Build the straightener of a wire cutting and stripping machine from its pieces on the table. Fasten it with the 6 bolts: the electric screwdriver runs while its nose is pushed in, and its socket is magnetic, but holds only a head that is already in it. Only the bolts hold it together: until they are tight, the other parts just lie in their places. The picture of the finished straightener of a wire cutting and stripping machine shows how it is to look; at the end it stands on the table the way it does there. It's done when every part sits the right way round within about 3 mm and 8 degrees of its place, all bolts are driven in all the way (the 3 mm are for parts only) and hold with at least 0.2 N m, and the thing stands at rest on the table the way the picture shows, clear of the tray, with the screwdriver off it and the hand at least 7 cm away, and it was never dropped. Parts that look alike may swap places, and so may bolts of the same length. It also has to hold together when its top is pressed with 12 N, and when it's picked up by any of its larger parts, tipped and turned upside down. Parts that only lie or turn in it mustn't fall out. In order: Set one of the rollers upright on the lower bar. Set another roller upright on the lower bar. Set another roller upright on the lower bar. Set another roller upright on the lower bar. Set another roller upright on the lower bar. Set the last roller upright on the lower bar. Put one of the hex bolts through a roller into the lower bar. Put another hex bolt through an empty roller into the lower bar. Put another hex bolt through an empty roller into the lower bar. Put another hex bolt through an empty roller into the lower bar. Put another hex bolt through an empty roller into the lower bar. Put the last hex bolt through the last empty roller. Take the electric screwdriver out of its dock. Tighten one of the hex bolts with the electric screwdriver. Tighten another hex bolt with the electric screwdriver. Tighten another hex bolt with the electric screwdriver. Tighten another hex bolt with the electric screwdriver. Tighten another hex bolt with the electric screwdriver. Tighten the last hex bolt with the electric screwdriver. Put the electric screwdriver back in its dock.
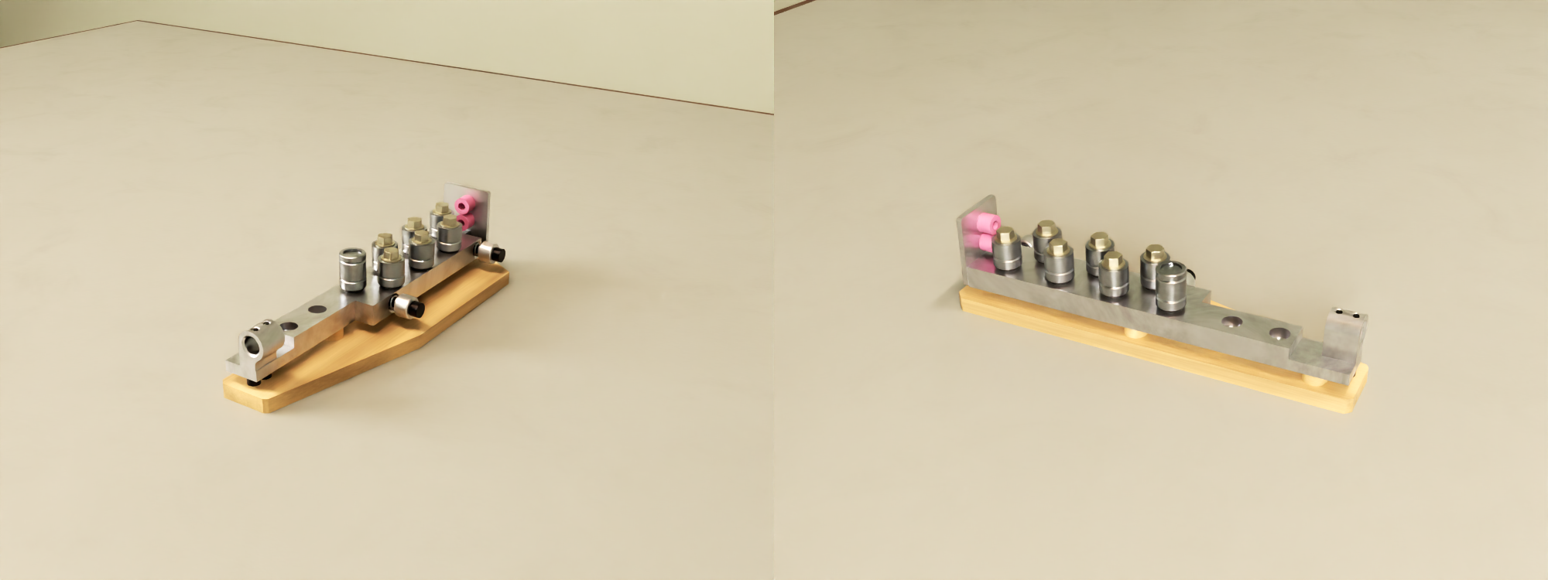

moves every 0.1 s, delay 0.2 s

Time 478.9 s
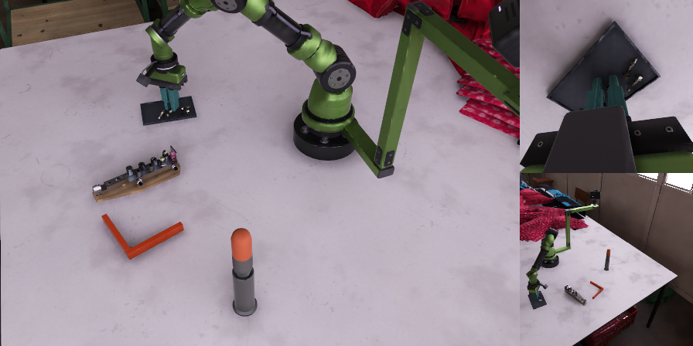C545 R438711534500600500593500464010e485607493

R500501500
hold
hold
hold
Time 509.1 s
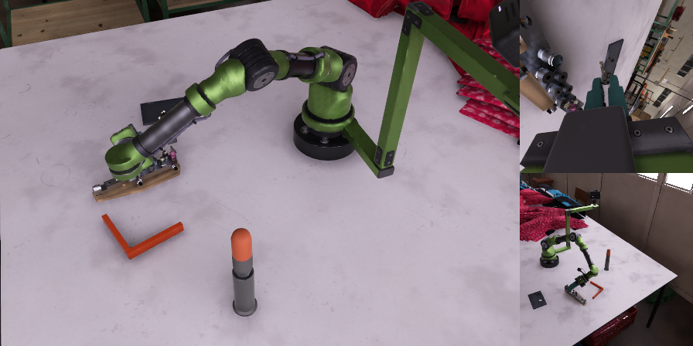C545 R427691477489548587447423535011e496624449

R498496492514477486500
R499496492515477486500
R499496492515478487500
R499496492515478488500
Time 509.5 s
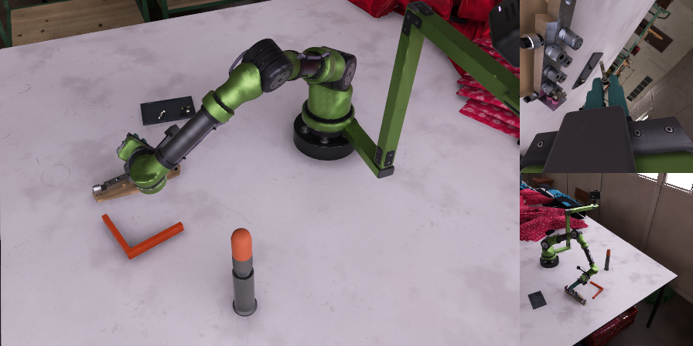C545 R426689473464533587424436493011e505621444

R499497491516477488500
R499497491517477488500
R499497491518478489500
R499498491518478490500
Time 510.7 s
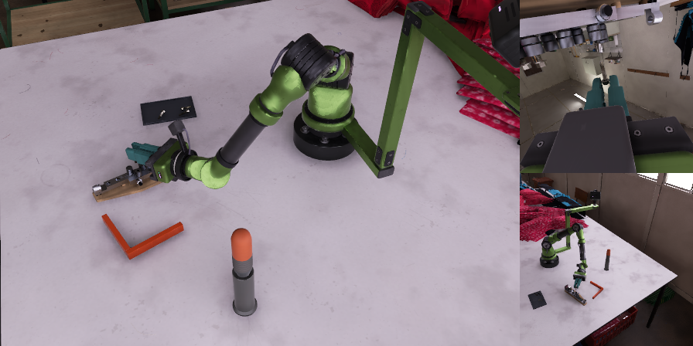C545 R425689464413513547453499412011e519617440

R500505500
hold
hold
hold
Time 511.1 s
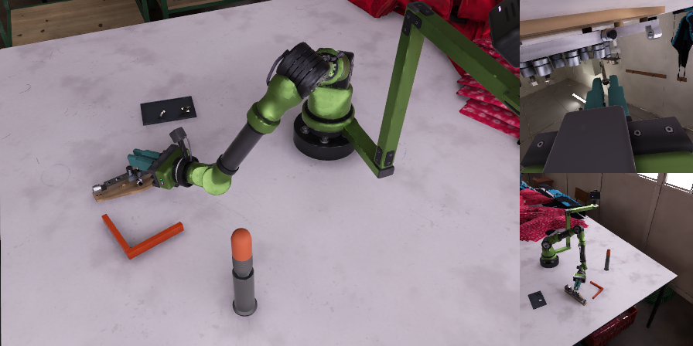C545 R425693464412513547453500412011e518620438

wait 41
R500501500
hold
R500502500
R500503500
R500503500
R500503500
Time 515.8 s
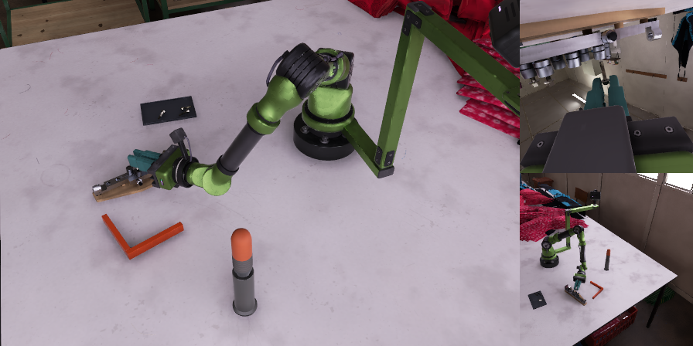C545 R425693464413513547453500412011e517620438

R500503500
R500502500
hold
R500501500
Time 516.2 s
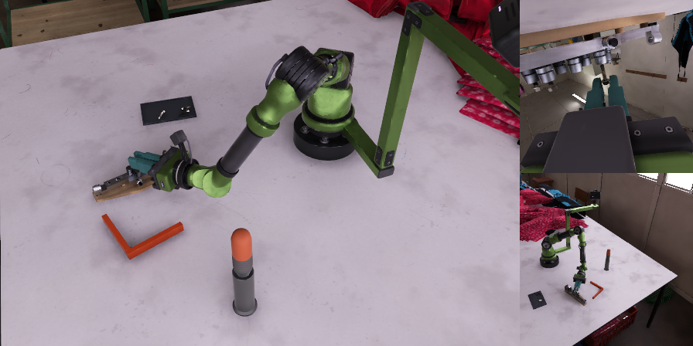C545 R425695464413513547453500412011e517621438

hold
hold
hold
hold
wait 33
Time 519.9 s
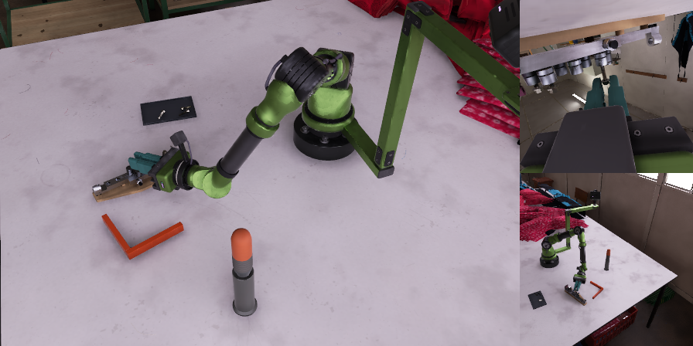C545 R425695464413513547453500412011e517622437

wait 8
R501501500
R501502499
R501504499
R500506499
R500507500
R500506500
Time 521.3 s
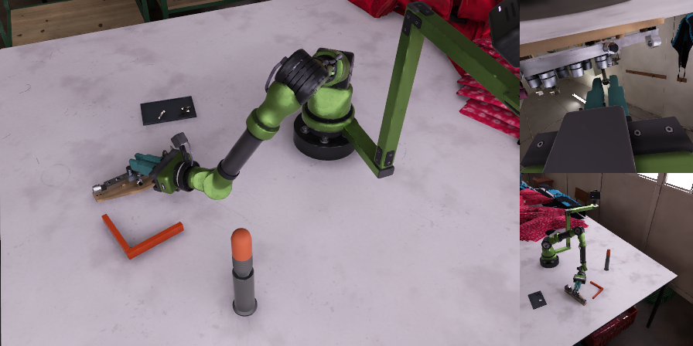C545 R425696463413513547453500412011e517622437

R500505500
R500504500
hold
hold
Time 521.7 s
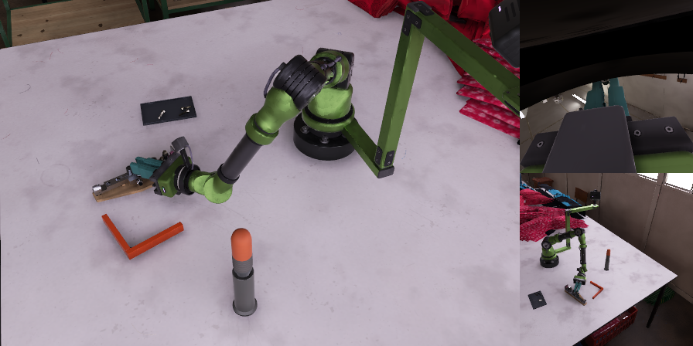C545 R425699463413513547453500412011e516625436

hold
hold
hold
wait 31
R500501500500500500505
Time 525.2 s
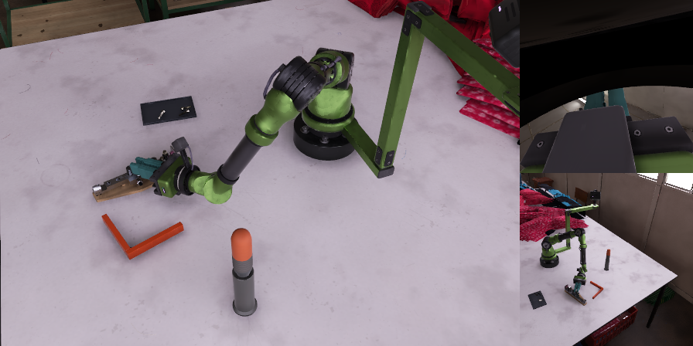C545 R425699463412513547453500412011e516625436

R500501500500500500504
hold
hold
hold
hold
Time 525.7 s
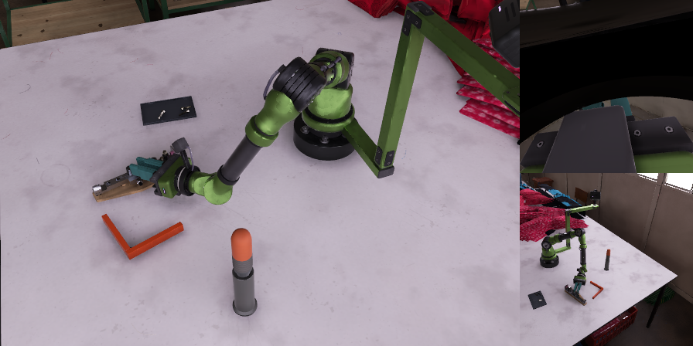C545 R425699463412513547453500412015e516625436

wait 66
R501497499
R503494498
R505489498
R506486499500501499500
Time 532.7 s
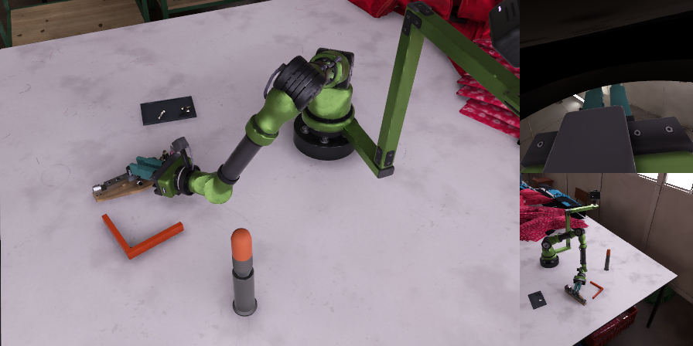C545 R425698463412513547453500412015e516625436

R505487504498504496500
R503490511496507494500
R500493521494512490500
R500495530491516487504
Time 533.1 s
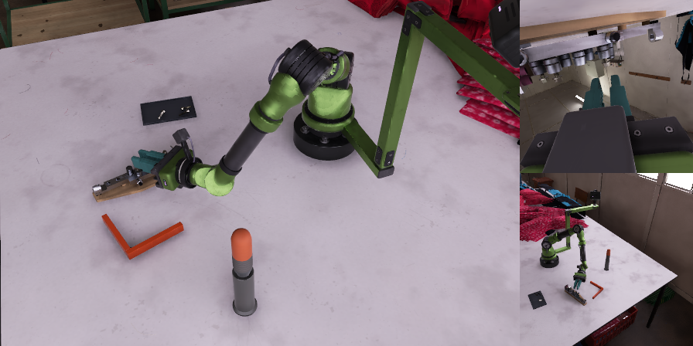C545 R428693464415517550449500414015e518619439

R500496536488519485500
R501498537486521484500
R502500538484522485500
R503502538483522486500
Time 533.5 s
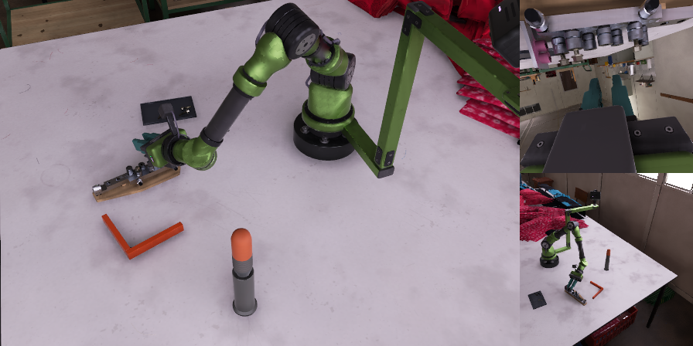C545 R428691477435541564430500429019e513608450

R503502537482521488500
R503503536481521490500
R503505536480522491500
R502506536480522492500
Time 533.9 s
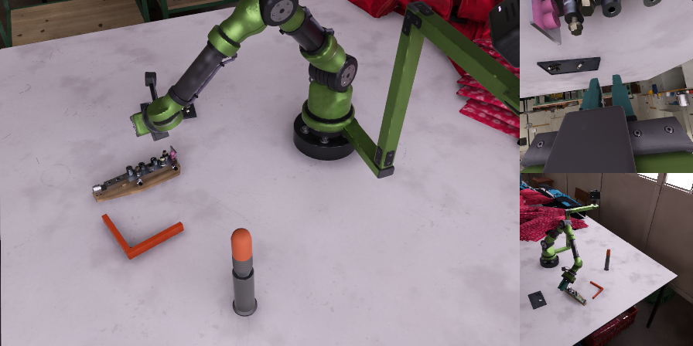C545 R430692494467568565410499456019e505600467

R501506535479521494500
R501508535479521496500
R502510535478522498500
R502512535478522500500
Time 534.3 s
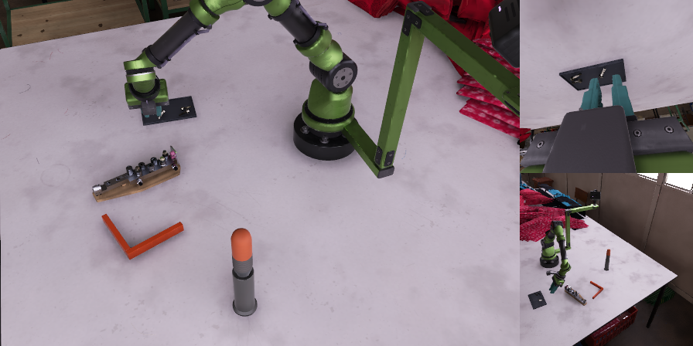C545 R431694509494588547401500487019e498598482

R503514534479521502500
R503515532480519503500
R502514527484516503500
R501512520488513503500
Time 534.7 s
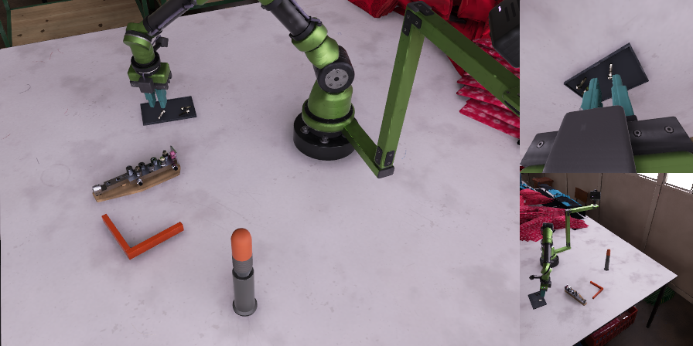C545 R432700524503599517402500520019e493599499

R501511511493508502500
R501510506497503502500
R501508502499501501500
R500506500
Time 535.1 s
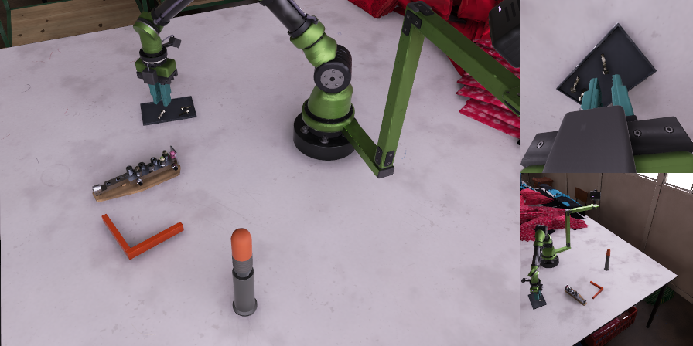C545 R432705532500600501406500535019e491601510

R500503500
R500501500
hold
hold
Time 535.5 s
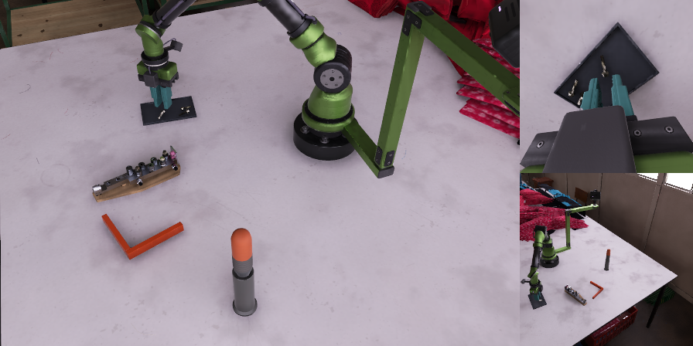C545 R433707532500600500407500536019e491602511

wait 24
R500502500
R500505501
R500508501
R501510500500499499500
R501509500
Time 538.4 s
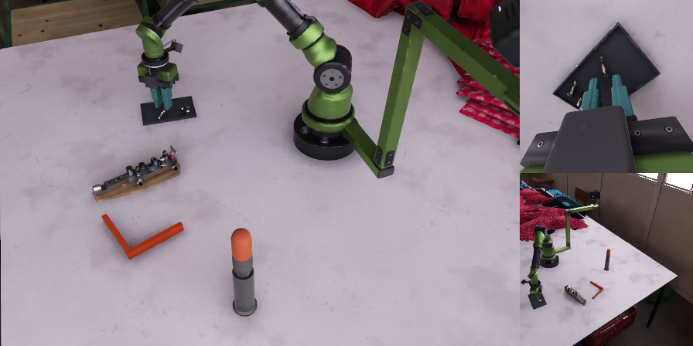C545 R433709532500600500407500536019e490602511

R500507501500500500500
R499504500
hold
hold
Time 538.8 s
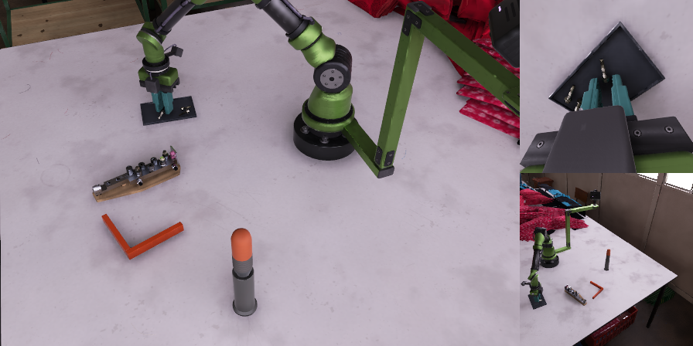C545 R433712532500600500406500535019e488604511

R500500500500500500497
hold
hold
R500500500500500500497
R500500500500500500497
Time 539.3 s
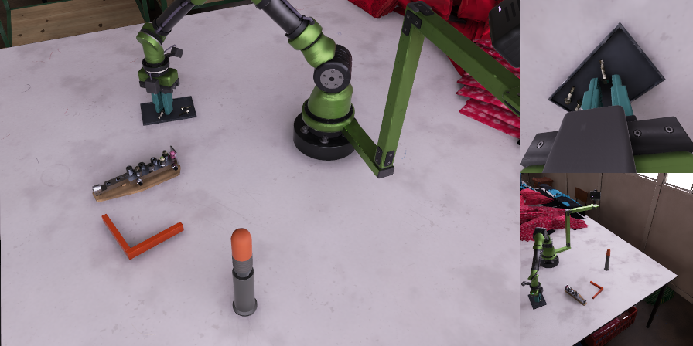C545 R433712532500600500406500535016e488604511

R500500500500500500497
R500500500500500500497
hold
R500500500500500500497
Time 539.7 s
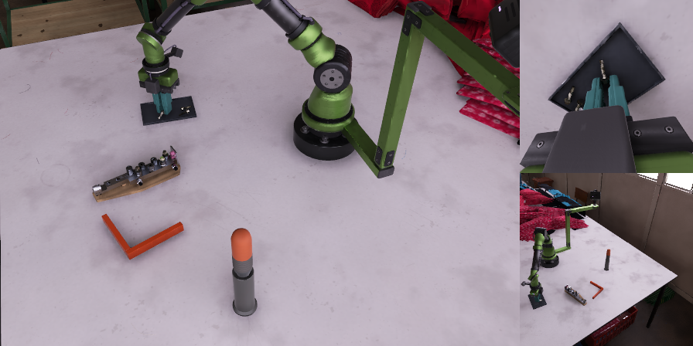C545 R433712532500600500406500535011e488604511

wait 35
R500499500
R500497500
R500493500
R500488500
R500485499499502500500
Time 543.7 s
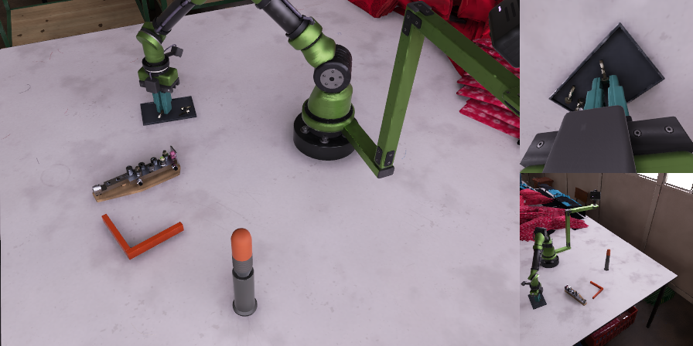C545 R433711532500600500406500535011e488604511

R500486495498506498500
R499487492496511497500
R499487486494517495500
R499487481492522493500
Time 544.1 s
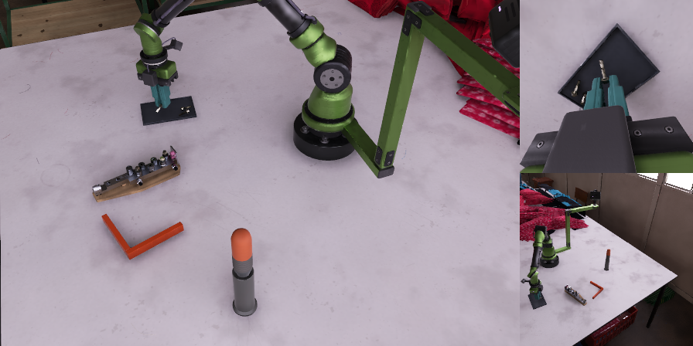C545 R433705531502600498409503541011e491602511

R498487478490525491500
R498487477489526490500
R499488477490527489500
R499489477490527488500
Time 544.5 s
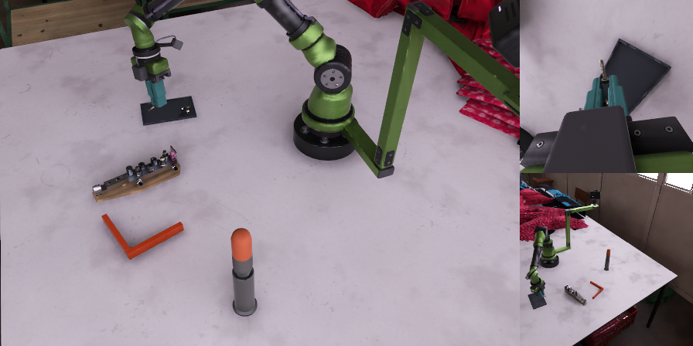C545 R432699522510598483429519568011e490603510

R499489477490526487500
R499490478490526486500
R499491477490525485500
R499491477491525484500
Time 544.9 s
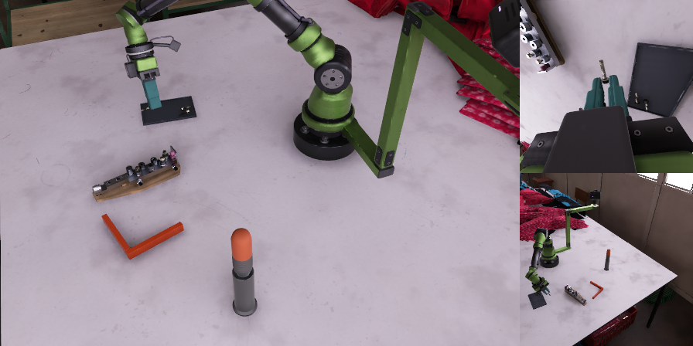C545 R431694512516591463466540585011e487605510

R499493477491524483500
R499493477490523482500
R499493477490523482500
R498493477490522481500
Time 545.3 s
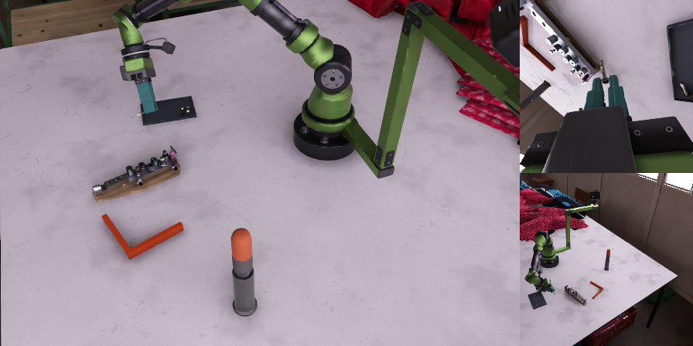C545 R430691501520578441515557581011e483610510

R498494477490521480500
R498495477490520479500
R499495476490520478500
R498496476489519478500
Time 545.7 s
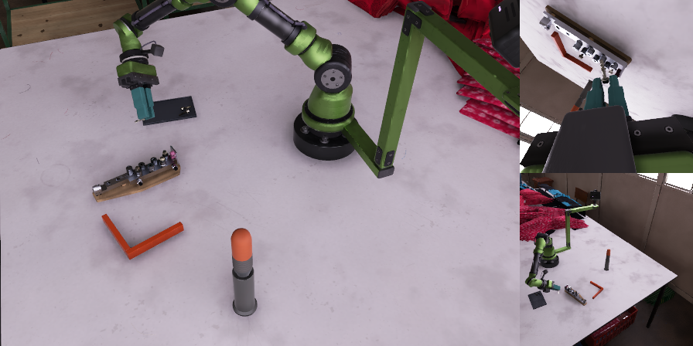C545 R429688492519564426552558563011e481612510

R498496476489517477500
R499497477489516477500
R499498476488516476500e494508491
R499499476488515476500
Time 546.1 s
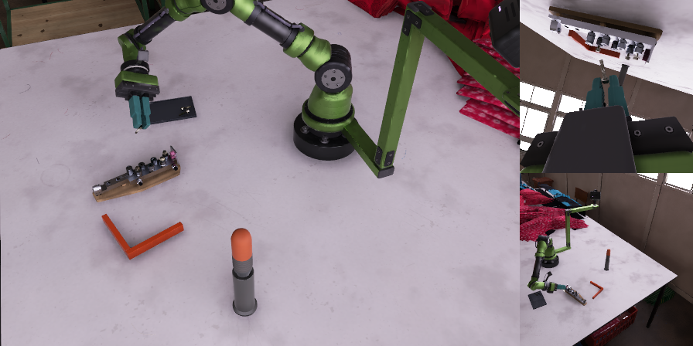C545 R428686482516544412583542536011e479615509

R499500477488512477500
R499501479489510479500
R499504484491508484500
R499507488494505489500
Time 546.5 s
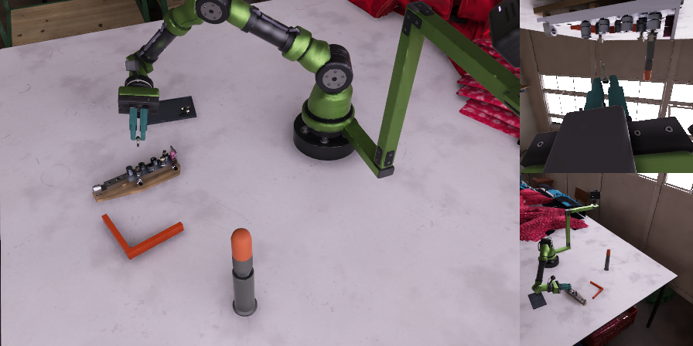C545 R428686472508522403598514511011e476619506

R500511493496503494500
R500513497
R500511500
R500507500
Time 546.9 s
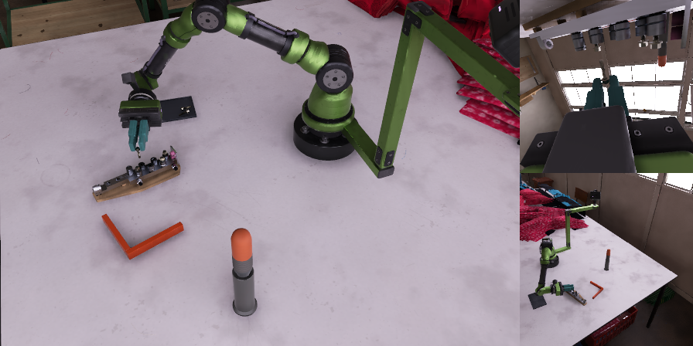C545 R427690467504513401600500504011e473623504

R500504500
hold
hold
hold
